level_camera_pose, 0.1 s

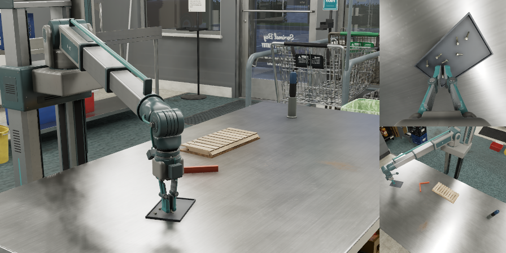R -63 554 1317, 0 100 0, 84 0 55, 6. Base. Camera 578, 0 25 97, 100 1 0
R484639579500600500584500555006 B500500500

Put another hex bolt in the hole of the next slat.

R485632587502600494575502566000
